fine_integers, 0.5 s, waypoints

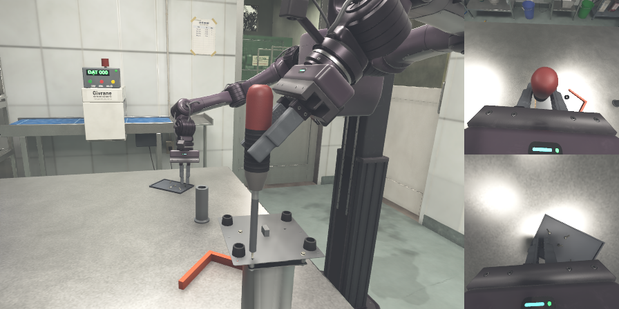R 542 -174 30, 4 22 -97, 98 -20 0, 9. L 550 621 356, 67 -8 -73, -11 -99 0, 33. Base. Camera 687 989 447, -27 -93 -25, -96 27 3
54246,-17353,2982,-23089,-18923,-2615,943,55045,62067,35573,28822,-1556,11262,3329,0,0,0

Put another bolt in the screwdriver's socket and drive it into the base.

54247,-17361,2983,-23087,-18923,-2617,971,55093,62056,35193,28820,-1550,11286,40,-13,-14,-1
